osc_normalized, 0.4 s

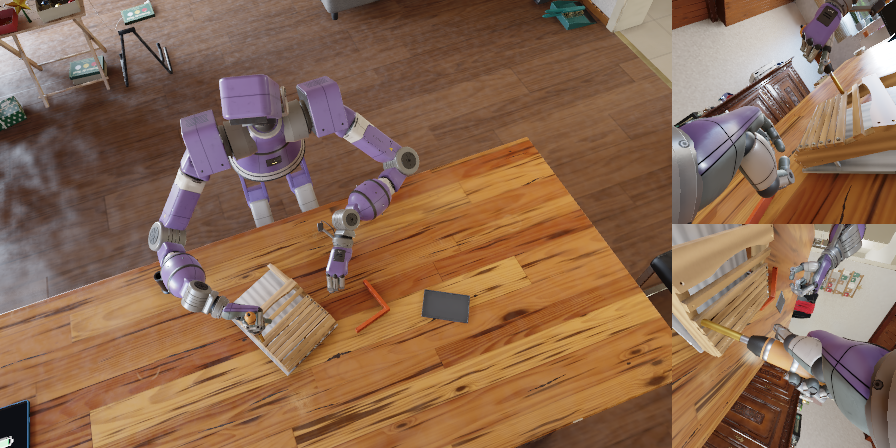R 620 -212 960, 92 15 -37, -18 98 -6, 0, tips 66 96 78, 21 32 75, 5 28 62, -11 28 53. L 499 41 866, 39 -22 -89, -77 45 -45, 2, tips 18 -34 106, 18 -60 108, 7 -43 74, -10 -40 66. Base. Camera 1224 -98 2397, -52 12 -84, 34 94 -7

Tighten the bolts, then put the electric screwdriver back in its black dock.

[0.000, 0.000, 0.000, 0.000, 0.000, 0.000, 1.00, 0.000, 0.000, 0.000, 0.000, 0.000, 0.000, 0.000, 0.000, 0.000, 0.000, 0.000, 0.000, 0.000, 0.000, 0.000, 0.000, 0.000, 0.000, 0.96, 0.000, 0.000, 0.000, 0.000, 0.000, 0.000, 0.000, 0.000, 0.000, 0.000, 0.000, 0.000, 0.000, 0.000, 0.000]
